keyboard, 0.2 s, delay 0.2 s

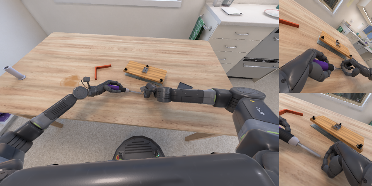R 38 561 348, -37 93 2, 3 -1 100, 0, tips 18 38 106, 19 51 108, 7 44 66, -10 42 59, -22 41 54. L -127 505 352, 93 35 -11, -5 -19 -98, 23, tips 15 -27 124, 23 -65 125, 6 -65 125, -10 -43 56, -22 -42 51. Base. Head -3 53. Camera 561, 0 84 54, 100 -1 0

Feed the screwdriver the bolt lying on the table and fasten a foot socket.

R> f1 L> d2 f2 w1 x15
